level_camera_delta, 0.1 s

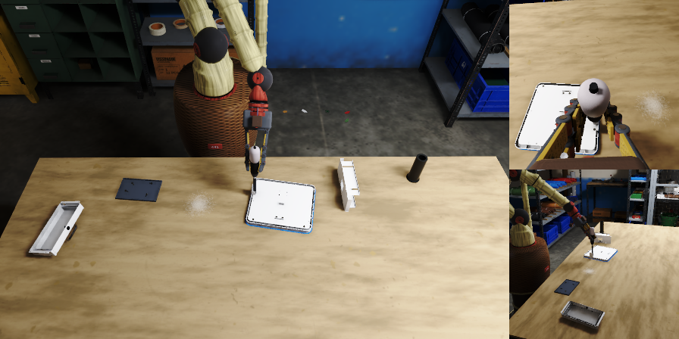R 1 967 875, -6 77 -63, -100 -2 7, 29. Base. Camera 1893, 0 75 66, 100 0 0

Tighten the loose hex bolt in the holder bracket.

R500505500501500500471
